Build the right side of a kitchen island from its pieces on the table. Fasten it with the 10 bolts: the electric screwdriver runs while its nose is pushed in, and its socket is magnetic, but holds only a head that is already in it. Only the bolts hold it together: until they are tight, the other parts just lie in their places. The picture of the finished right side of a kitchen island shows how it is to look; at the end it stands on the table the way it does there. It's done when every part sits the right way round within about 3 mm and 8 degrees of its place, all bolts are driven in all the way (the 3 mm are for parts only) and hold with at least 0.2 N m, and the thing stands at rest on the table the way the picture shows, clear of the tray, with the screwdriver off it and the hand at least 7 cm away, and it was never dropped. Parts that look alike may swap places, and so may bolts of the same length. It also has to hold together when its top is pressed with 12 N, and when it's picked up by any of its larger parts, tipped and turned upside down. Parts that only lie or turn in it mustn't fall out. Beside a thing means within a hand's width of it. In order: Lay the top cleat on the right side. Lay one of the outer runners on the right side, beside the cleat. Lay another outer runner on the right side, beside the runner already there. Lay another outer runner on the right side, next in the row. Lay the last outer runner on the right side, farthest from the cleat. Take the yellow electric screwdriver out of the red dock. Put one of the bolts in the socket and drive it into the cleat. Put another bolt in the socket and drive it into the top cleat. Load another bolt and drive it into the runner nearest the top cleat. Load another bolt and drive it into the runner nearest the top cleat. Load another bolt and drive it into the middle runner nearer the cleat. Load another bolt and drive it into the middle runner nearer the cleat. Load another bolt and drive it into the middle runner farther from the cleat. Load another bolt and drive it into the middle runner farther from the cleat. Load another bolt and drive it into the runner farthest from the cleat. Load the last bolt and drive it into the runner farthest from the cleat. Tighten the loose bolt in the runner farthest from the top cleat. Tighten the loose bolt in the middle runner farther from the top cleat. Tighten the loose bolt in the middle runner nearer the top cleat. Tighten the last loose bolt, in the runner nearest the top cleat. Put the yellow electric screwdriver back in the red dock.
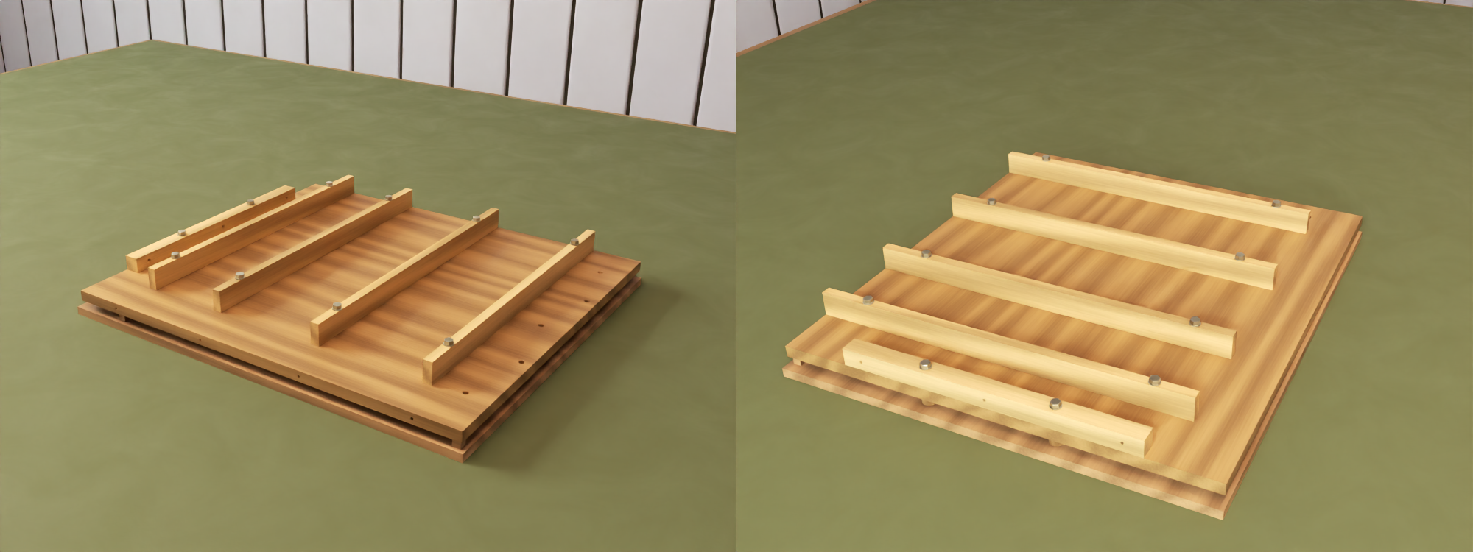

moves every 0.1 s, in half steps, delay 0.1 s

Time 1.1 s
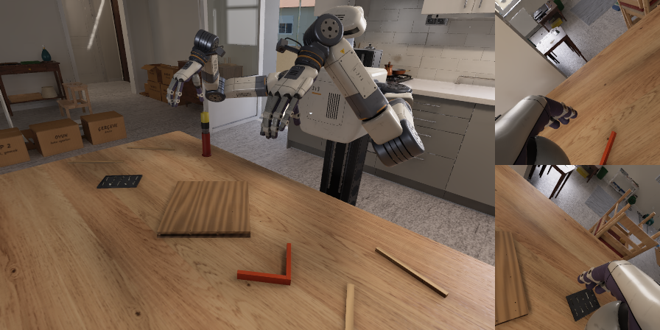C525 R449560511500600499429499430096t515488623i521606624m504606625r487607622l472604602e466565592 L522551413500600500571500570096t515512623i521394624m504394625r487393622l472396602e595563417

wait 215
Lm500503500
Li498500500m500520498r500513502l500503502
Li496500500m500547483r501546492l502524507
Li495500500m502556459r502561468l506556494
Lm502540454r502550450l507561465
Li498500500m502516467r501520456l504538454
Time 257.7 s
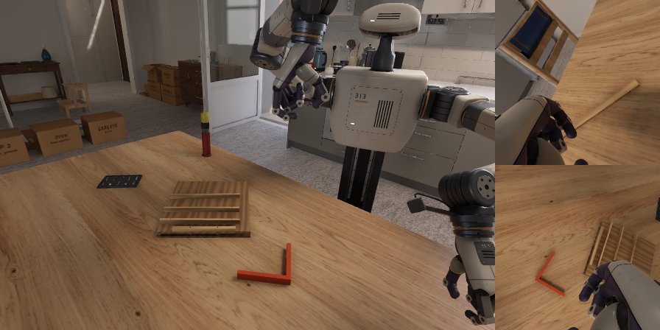C525 R533540392548586483415550515020t517522606i517571608m507543574r490540566l479539560e518513474 L603616341499600500501500600015t517474606i517432608m506457574r490460566l479461559e680559399

hold
hold
hold
hold
hold
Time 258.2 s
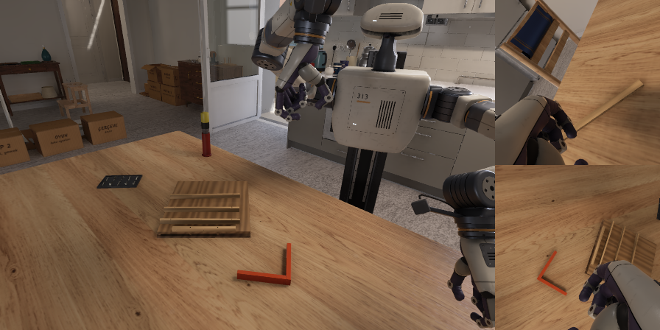C525 R533540392548586482415551515020t517522606i517571608m507543574r490540566l479539560e518513474 L603616341500600500501500600015t517474606i517432608m506457574r490460566l479461559e681559398

hold
hold
hold
hold
hold
hold
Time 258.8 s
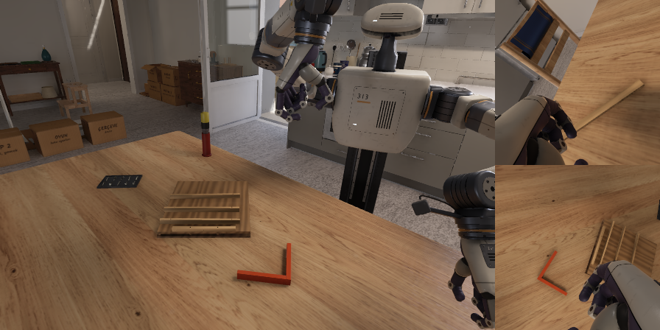C525 R533539392548586482415551515020t517522606i517571608m507543574r490540566l479539560e519513473 L603616340500600500501500600015t517474606i517432608m506457574r490460566l479461559e681559398

hold
L497506501
L493524501
L490540502
L489546504
L490538502
L495522502
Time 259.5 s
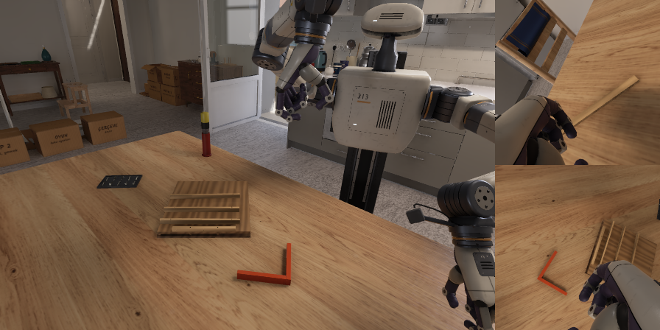C525 R533540392548586482415551515020t517522606i517571608m507543574r490540566l479539560e519513473 L602623341500600500501500600015t517474606i517432608m506457574r490460566l479461559e678563398

hold
hold
hold
L500500500500502500500
hold
hold
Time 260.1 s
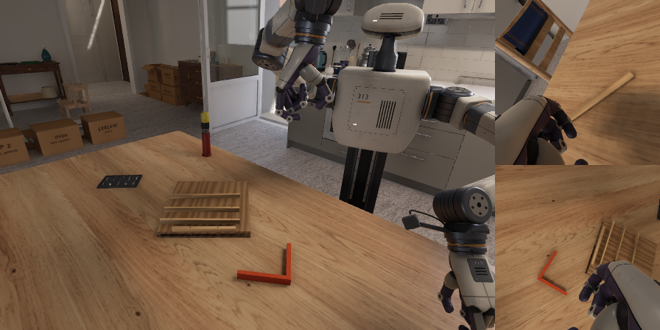C525 R533540392548586482415551515020t517522606i517571608m507543574r490540566l479539560e519513473 L601625341500600500502500600015t517474606i517432608m506457574r490460566l479461559e678564398

hold
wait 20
L501502494
L503510475
L506522450
L507536422
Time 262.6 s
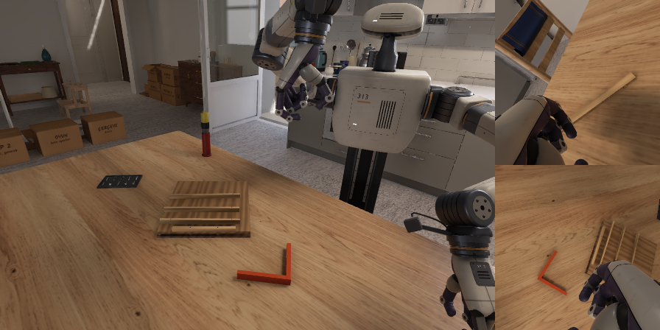C525 R533539392548586482415551515020t517522606i517571608m507543574r490540566l479539560e519513473 L602627337500600500502500600015t517474606i517432608m506457574r490460566l479461559e677565398

L511546406e449520501
L512552407498500499500
L510552421
L505550452
L502542477
